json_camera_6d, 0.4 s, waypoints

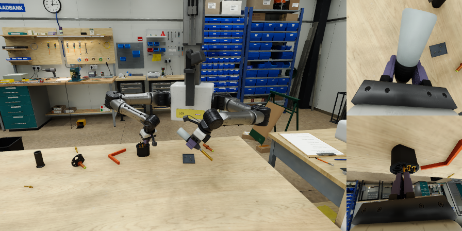R -178 164 1311, -30 70 65, -78 21 -58, 4. L 92 138 998, -52 71 48, 42 -29 86, 37. Base. Camera 689, -1 -95 -32
{"right": {"position": [-0.178, 0.164, 1.311], "rotation": [0.545, 0.683, -0.487, -0.785, 0.211, -0.583], "gripper": 0.004}, "left": {"position": [0.092, 0.138, 0.998], "rotation": [-0.748, -0.648, 0.144, 0.416, -0.288, 0.863], "gripper": 0.037}, "base": [0.000, 0.000, 0.000]}

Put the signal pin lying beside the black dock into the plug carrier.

{"right": {"position": [-0.177, 0.166, 1.311], "rotation": [0.546, 0.675, -0.495, -0.785, 0.206, -0.584], "gripper": 0.000}, "left": {"position": [0.092, 0.137, 0.997], "rotation": [-0.747, -0.649, 0.144, 0.416, -0.288, 0.863], "gripper": 0.000}, "base": [0.000, 0.000, 0.000]}
